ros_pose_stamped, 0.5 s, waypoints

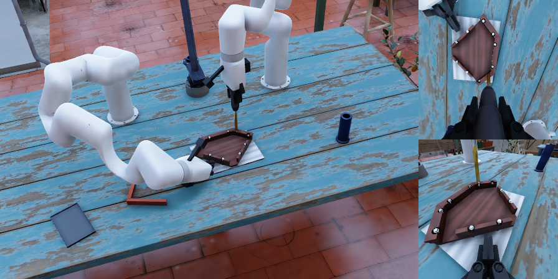R 479 -81 31, -48 71 -52, 83 56 0, 0. L 345 62 204, 0 1 -100, -98 -17 -1, 33. Camera 1536 -289 1113, -73 15 -67, 27 96 -7
right_pose: {position: {x: 0.4793, y: -0.0813, z: 0.0310}, orientation: {x: -0.409, y: -0.769, z: -0.230, w: 0.434}}
right_gripper: {position: 0.0000}
left_pose: {position: {x: 0.3454, y: 0.0618, z: 0.2038}, orientation: {x: -0.766, y: 0.643, z: 0.002, w: 0.005}}
left_gripper: {position: 0.0332}

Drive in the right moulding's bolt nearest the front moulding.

right_pose: {position: {x: 0.4782, y: -0.0826, z: 0.0212}, orientation: {x: -0.413, y: -0.770, z: -0.227, w: 0.430}}
left_pose: {position: {x: 0.3452, y: 0.0641, z: 0.2003}, orientation: {x: -0.766, y: 0.642, z: 0.002, w: 0.005}}
left_gripper: {position: 0.0000}
